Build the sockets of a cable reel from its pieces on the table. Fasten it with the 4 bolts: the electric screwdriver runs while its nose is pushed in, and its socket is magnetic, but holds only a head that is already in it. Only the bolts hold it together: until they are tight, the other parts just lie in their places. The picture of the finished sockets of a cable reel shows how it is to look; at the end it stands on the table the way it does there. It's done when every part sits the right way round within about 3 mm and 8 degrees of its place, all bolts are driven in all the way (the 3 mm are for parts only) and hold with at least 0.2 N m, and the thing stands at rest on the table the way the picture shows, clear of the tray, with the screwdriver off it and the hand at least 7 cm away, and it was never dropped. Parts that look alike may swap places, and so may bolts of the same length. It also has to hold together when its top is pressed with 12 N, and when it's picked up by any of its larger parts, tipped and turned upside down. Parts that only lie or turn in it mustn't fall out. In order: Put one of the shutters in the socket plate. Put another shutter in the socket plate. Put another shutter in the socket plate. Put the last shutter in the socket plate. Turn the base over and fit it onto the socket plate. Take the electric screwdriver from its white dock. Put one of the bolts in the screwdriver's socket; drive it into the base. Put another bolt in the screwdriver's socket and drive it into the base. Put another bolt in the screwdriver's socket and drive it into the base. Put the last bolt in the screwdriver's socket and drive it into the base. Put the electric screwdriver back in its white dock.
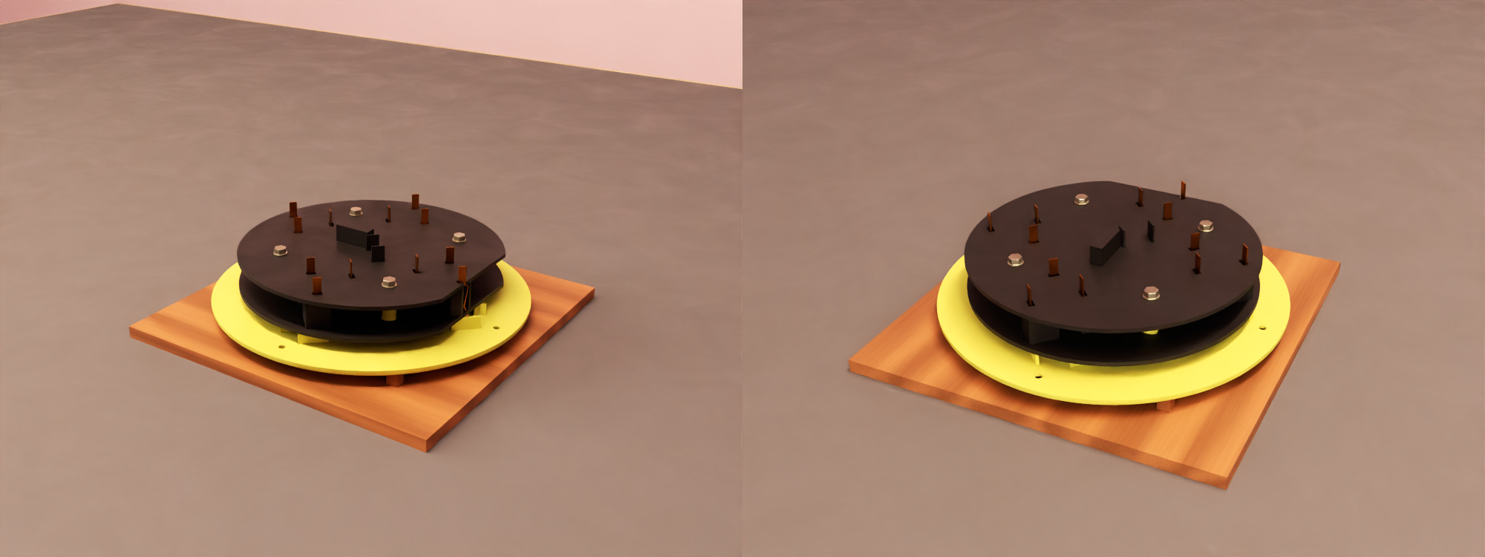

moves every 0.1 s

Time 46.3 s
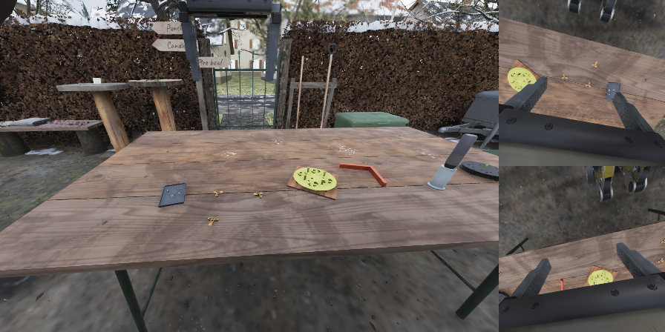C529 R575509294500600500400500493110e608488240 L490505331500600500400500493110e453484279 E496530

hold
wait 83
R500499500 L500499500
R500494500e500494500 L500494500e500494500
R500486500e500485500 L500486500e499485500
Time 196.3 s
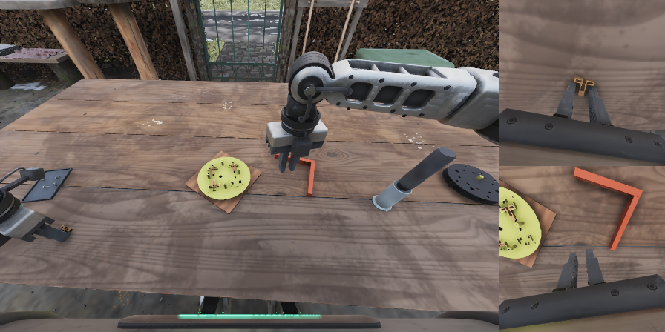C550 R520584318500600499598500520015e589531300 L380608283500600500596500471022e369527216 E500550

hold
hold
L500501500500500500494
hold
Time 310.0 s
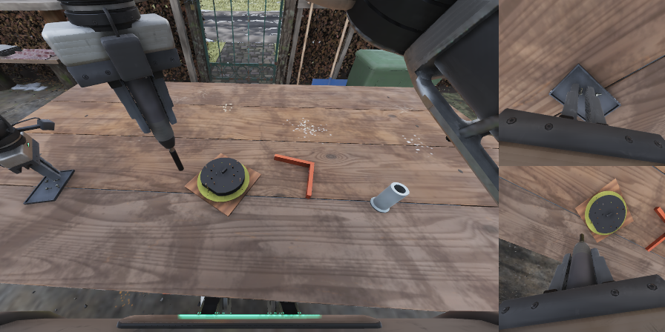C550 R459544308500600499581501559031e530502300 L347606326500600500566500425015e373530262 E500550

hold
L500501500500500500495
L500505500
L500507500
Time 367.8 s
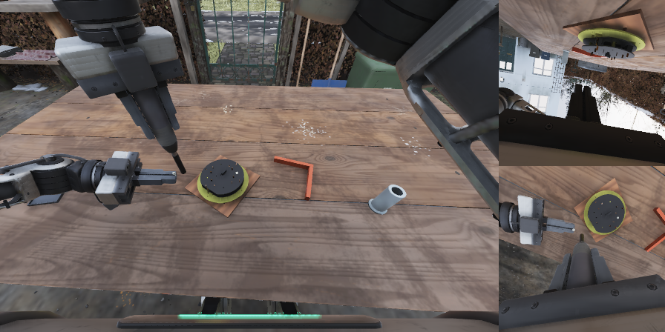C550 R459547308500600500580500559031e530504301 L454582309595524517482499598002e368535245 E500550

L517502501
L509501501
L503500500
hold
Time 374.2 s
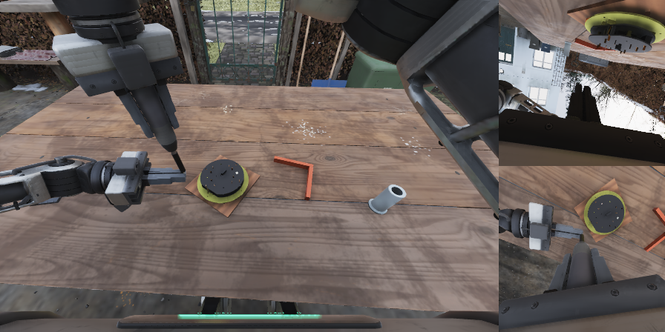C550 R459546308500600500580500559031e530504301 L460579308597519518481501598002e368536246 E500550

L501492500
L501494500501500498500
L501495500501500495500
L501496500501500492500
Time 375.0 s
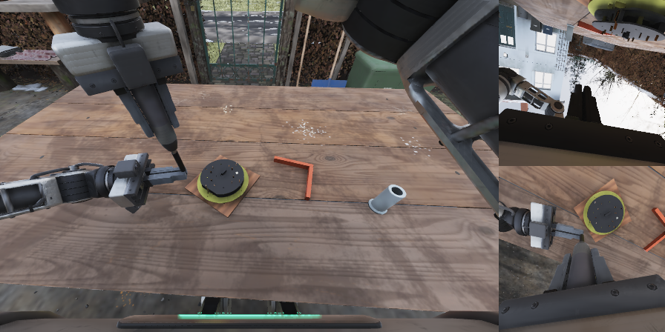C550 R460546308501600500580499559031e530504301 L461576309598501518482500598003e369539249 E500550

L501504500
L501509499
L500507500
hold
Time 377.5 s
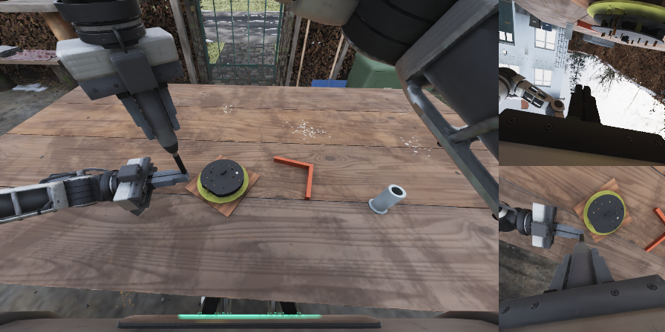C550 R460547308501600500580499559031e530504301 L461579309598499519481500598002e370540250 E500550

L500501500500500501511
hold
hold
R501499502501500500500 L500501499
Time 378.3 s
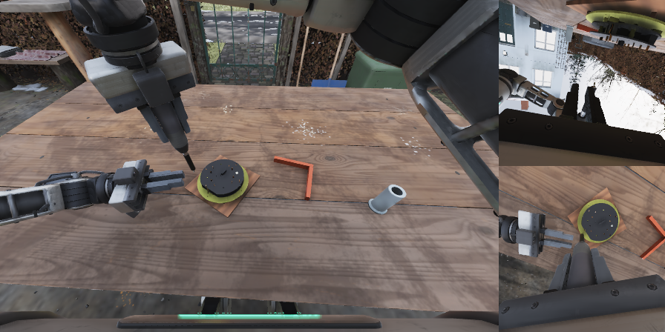C550 R462554313501599510580493559031e533505303 L457581308598501518482500598013e369540249 E500550

R507537517510500499500 L489504514501506511500
R506532513508500500500 L503504525502509517496
R504526508505500500500 L518506532502511520500
R502520504 L527509536502513521500e521495555
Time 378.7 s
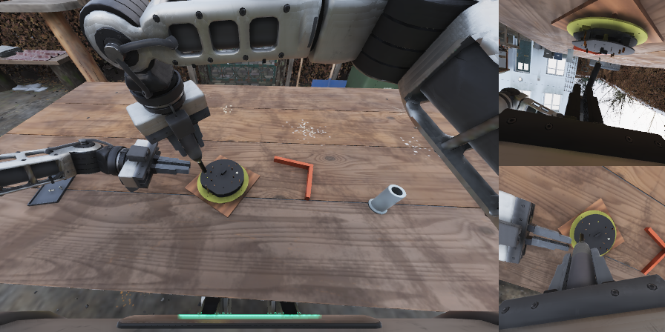C550 R464568318501598520580487558031e536510305 L460583320597526504498495600007e372539259 E500550

R500515502 L528514537501515521500
R499509501 L526517536501516519497
L525520535500515516497
L522523528499514514500
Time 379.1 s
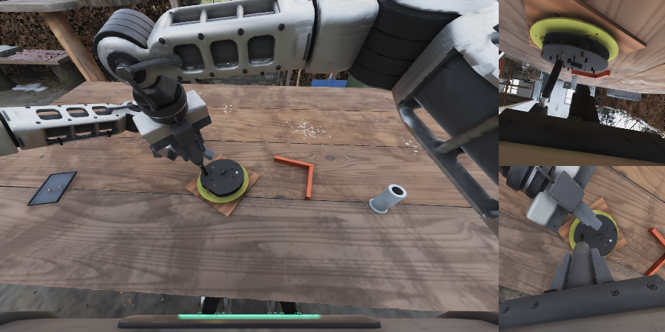C550 R464571319501598520580487558031e535512306 L471591335584551481523498597000e388536285 E500550

L516523521499511511500
L510521513500507506500
L504517506500503502500
L501512502500501501500
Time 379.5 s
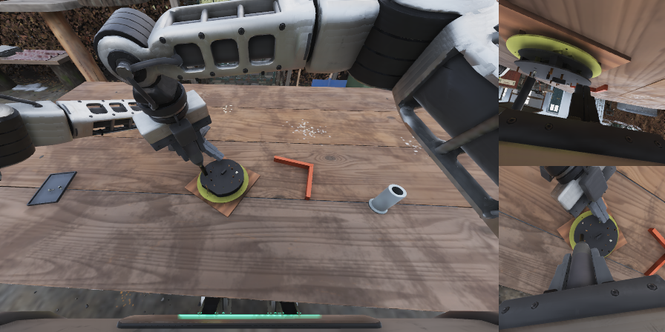C550 R464571319501598520580487558031e536512306 L474599340577557473533501594000e402539296 E500550

hold
hold
hold
hold
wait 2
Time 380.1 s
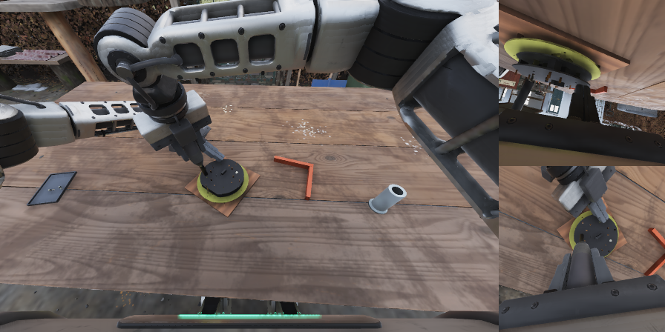C550 R464571319501598520580487558031e536512306 L474600341577558473533501594000e402540296 E500550

hold
hold
hold
hold
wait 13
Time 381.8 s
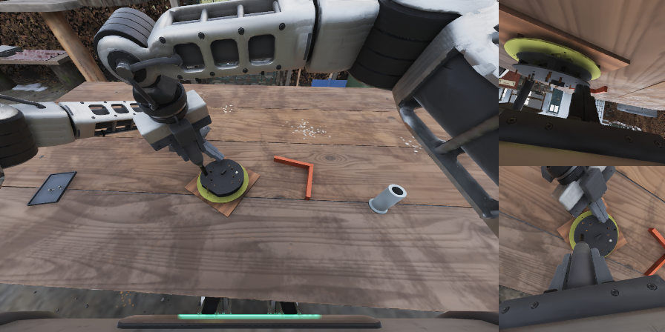C550 R464571319501598520580487558031e536512306 L474600341577558473533501595000e402540296 E500550

hold
hold
hold
hold
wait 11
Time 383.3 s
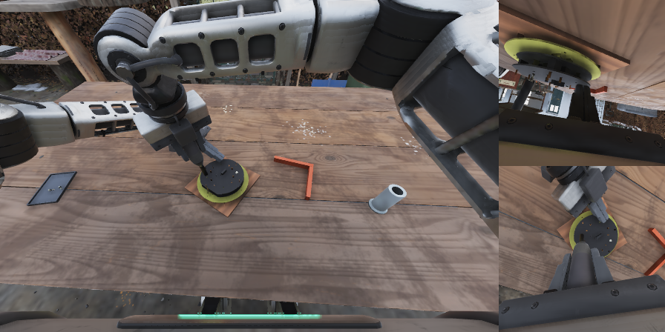C550 R464571319501598520580487558031e536512306 L474600341577558473533501595000e402540296 E500550

hold
hold
hold
hold
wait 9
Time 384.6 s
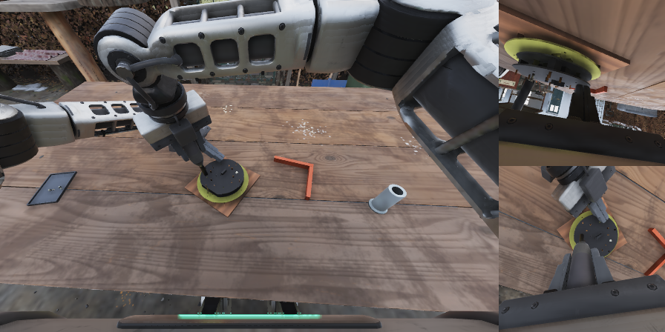C550 R464571319501598520580487558031e536512306 L474600341577558473533501595000e402540296 E500550

R500500500 L500501500
R500501501 L499502500
R500502501 L499504500
R499502501 L499504500
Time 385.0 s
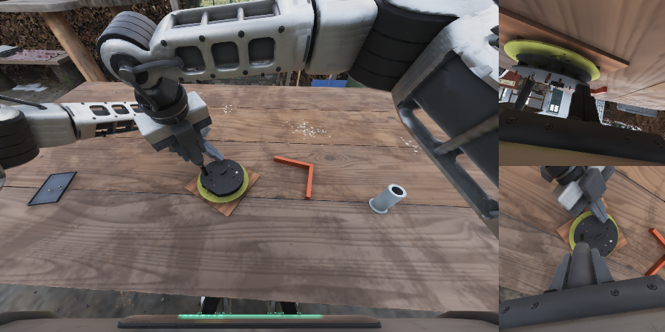C550 R464572319501598520580487558031e535513306 L474600341577557473533501595000e402540297 E500550

R499501500 L499505500
R500501500
R500500499
R500500499500500500500
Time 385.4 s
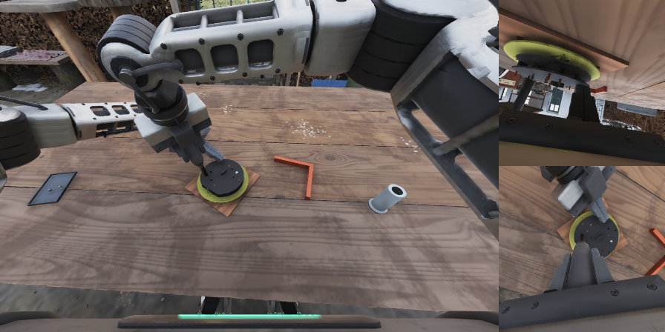C550 R464572319501598520580487558031e535513306 L474600341578557473533500595000e402540297 E500550

R500500498
hold
R500500501499500500500
R500499504496500501500
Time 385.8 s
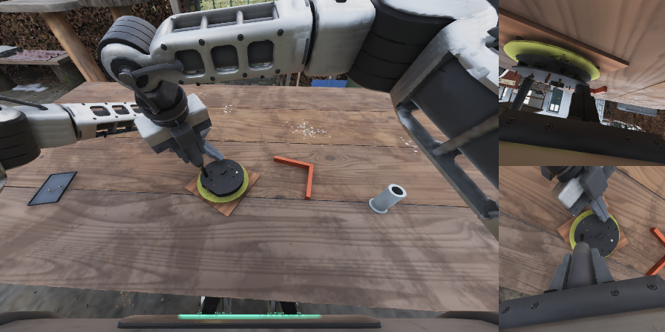C550 R464572319501598519580488558031e535513306 L474600341578557473533500595000e402540297 E500550

R500498507493500501500
R501498509492500501500
R501500509492500501500
R501500509492500501500
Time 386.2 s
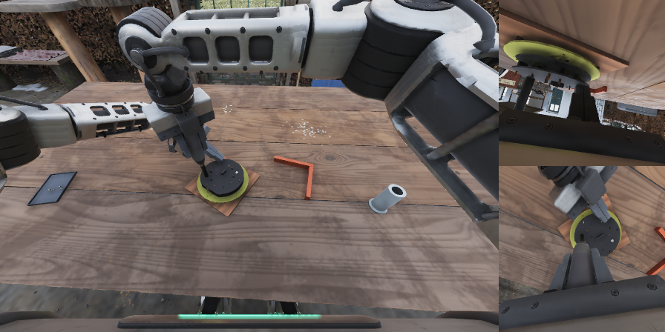C550 R464572322500600507581496559031e536516307 L474600341578557473533500595000e402540297 E500550

R501500507494500500500
R500500505496500500500
R500499503497500500500
R500499502
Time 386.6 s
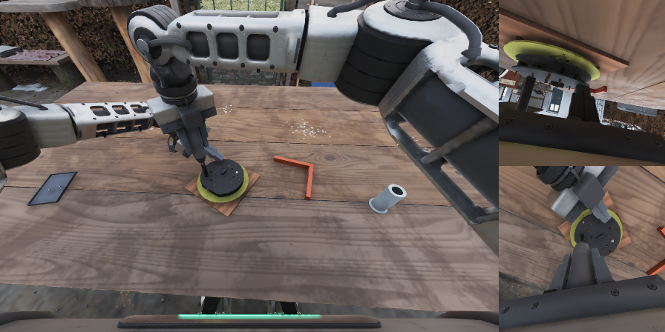C550 R465572324500600500581500559031e535518307 L474600341578557473533500595000e402540297 E500550

hold
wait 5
R500501500 L499506499
R500504500 L499507499
R500506501 L499508499
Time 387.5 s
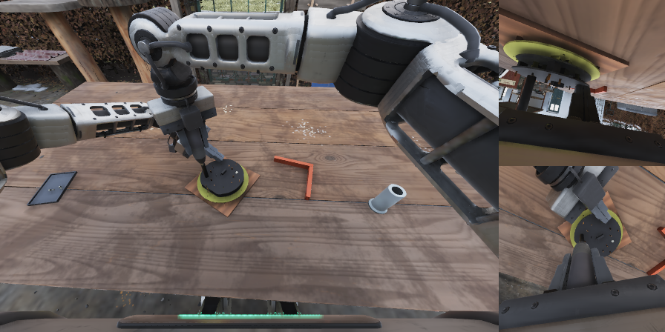C550 R464573324500600501581500559031e535518307 L474600341578557473533500595000e402541297 E500550

R500508501
R500508501
L499509499
R500507501
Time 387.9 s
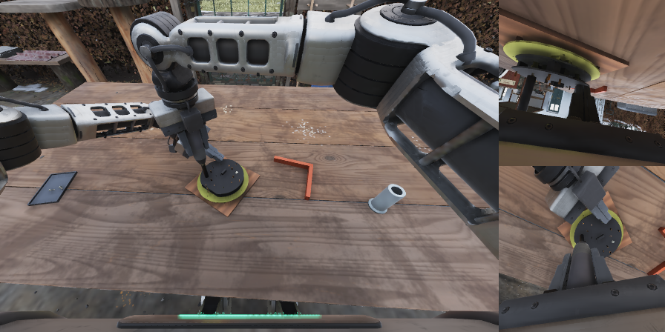C550 R464574325500600501581500559031e535519307 L474601341578556473533500595000e402541297 E500550

L499510499
R500508501
hold
R500508501
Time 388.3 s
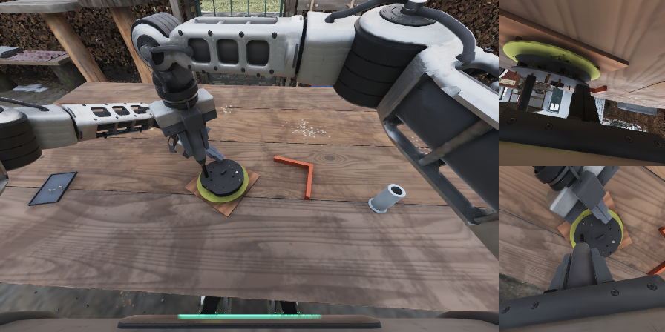C550 R464574325500600501581500559031e535519307 L474601341578556473533500595000e402541297 E500550

hold
R500508501
hold
R500509501
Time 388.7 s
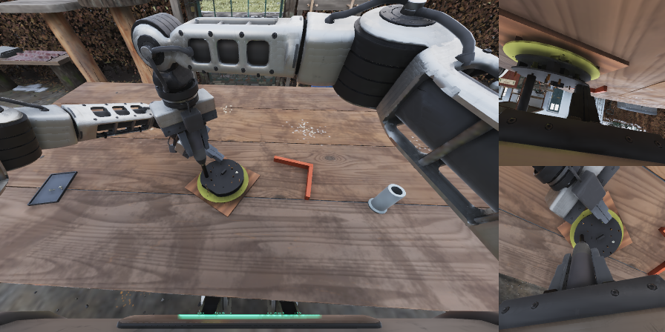C550 R464574325500600501581500559031e535519307 L474601341578556473533500595000e402541297 E500550

L499510499
hold
R500508501
hold
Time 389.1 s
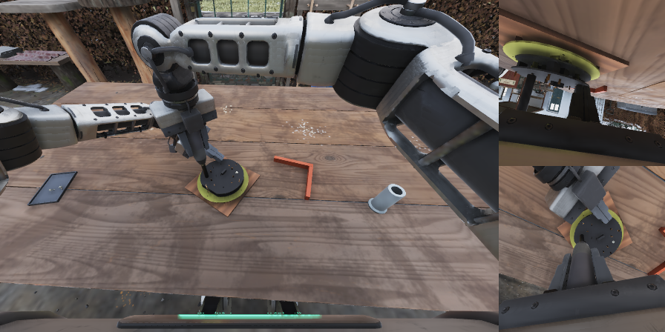C550 R464574325500600501581500559031e535519307 L474601341578556473533500595000e402541297 E500550

hold
hold
R500508501
hold
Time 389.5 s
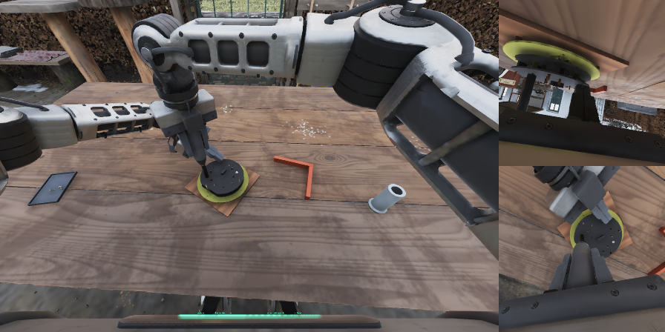C550 R464574325500600501581500559031e535519307 L474600341578556473533500595000e402541297 E500550

R500509501 L499511499
R500508501
L499510499
hold
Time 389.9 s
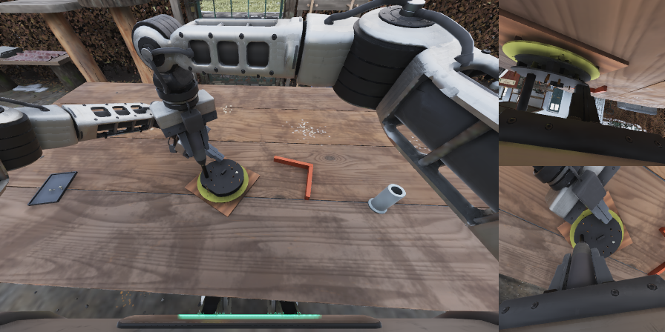C550 R464575325500600501581500559031e535519307 L474601341578556473533500595000e402541297 E500550

hold
hold
hold
R500508501
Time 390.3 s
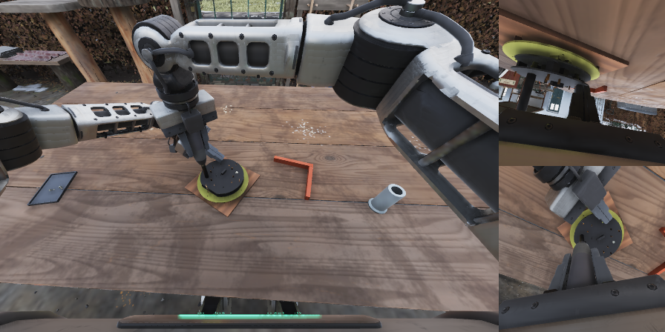C550 R464575325500600501581500559031e535519307 L474601341578556473533500595000e402541297 E500550

hold
hold
L499511499
hold
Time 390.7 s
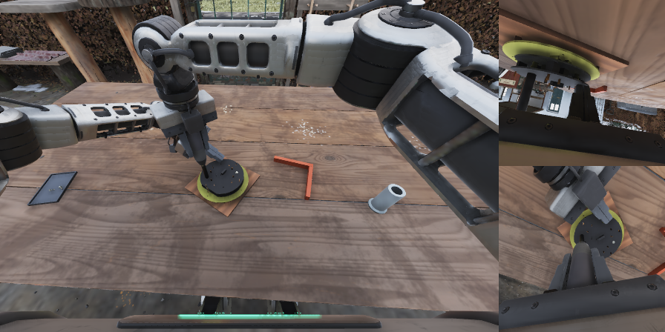C550 R464575325500600501580500560031e535519307 L474601341578556473533500595000e402541297 E500550

R500508501 L499510499
hold
hold
hold
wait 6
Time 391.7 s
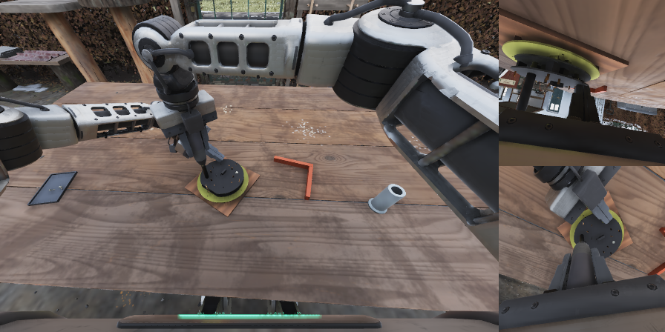C550 R464575325500600501581500559031e535519307 L474601341578556473533500595000e402541297 E500550

Le496534488
hold
hold
L498511499
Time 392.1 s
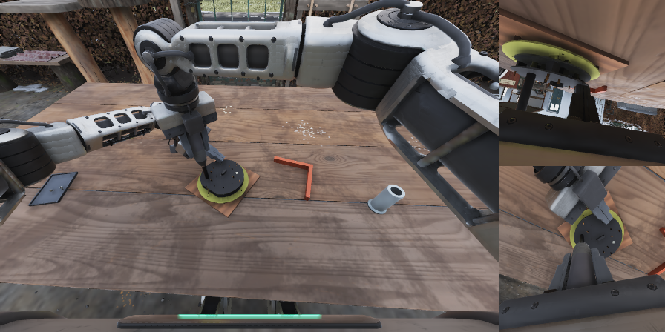C550 R464575325500600501581500559031e535520307 L474601341578556473533500595000e401550294 E500550

R500509501 L498510499
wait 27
R500508501
hold
hold
hold
hold
hold
hold
hold
hold
hold
hold
hold
hold
hold
L499510499
R500504501
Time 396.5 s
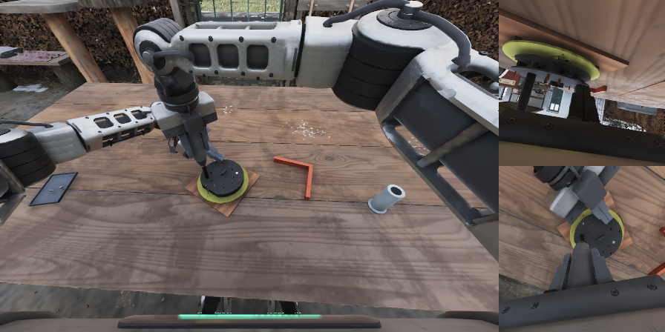C550 R464575325500600501581500559031e535520307 L474601341578556473533500595000e401550294 E500550

R500496501
R500487501
R500480501
R500475499
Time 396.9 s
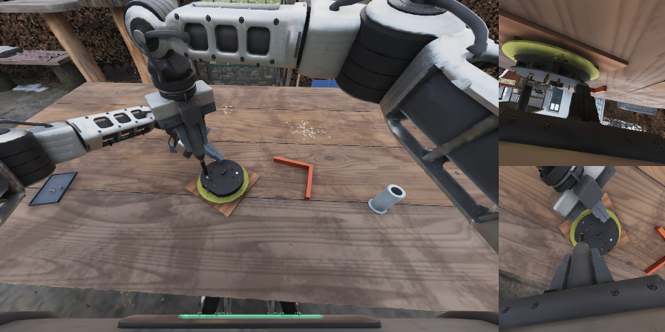C550 R465569325500600501581500559031e535517307 L474601341578556473533500595000e401550294 E500550

R498475495
R496477489 L498505498
R493480483 L496496498500500503500
R491482478 L486486498500499505500
